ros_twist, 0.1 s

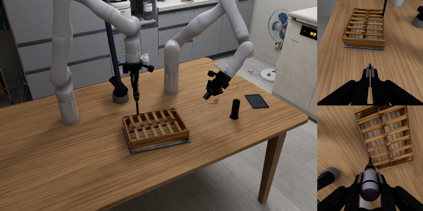R 294 -20 244, 0 2 -100, 87 -50 -1, 31. L 422 339 152, -8 -69 -72, -99 12 0, 2. Camera 1466 -515 955, -74 39 -55, 48 88 -1

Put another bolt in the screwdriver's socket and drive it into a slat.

right_twist: {linear: {x: 0.000, y: 0.000, z: 0.000}, angular: {x: 0.00, y: 0.00, z: 0.00}}
right_gripper: {position: 0.021}
left_twist: {linear: {x: 0.000, y: 0.000, z: 0.000}, angular: {x: 0.00, y: 0.00, z: 0.00}}
left_gripper: {position: 0.000}
